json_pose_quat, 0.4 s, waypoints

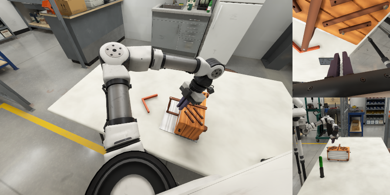R 520 -280 206, -3 39 -92, -100 -9 0, 8. Base. Head -16 49. Camera 245 -22 664, 63 -18 -76, -27 -96 0
{"arm": {"position": [0.520, -0.280, 0.206], "rotation": [0.135, -0.723, 0.662, 0.146], "gripper": 0.008}, "base": [0.000, 0.000, 0.000], "head": [-0.277, 0.857]}

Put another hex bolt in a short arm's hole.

{"arm": {"position": [0.551, -0.150, 0.205], "rotation": [-0.008, -0.688, 0.726, -0.004], "gripper": 0.009}, "head": [-0.276, 0.857]}
